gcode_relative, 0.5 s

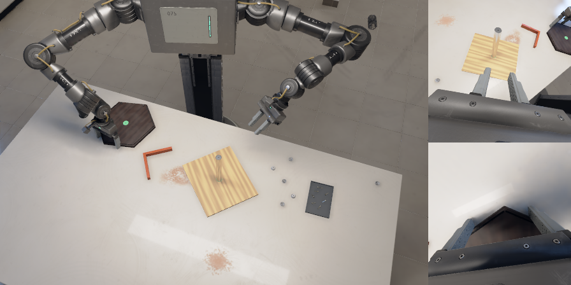R 375 -393 16, 13 -6 -99, -47 -88 -1, 110. L 436 268 247, 36 -61 -71, -86 -50 0, 36. Base. Camera 1290 200 1402, -56 -6 -83, -7 100 -3

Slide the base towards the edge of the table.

T1 G91 G1 X-31.5 Y11.7 Z-0.5 A0.5 B0.7 C0.2 S109.9
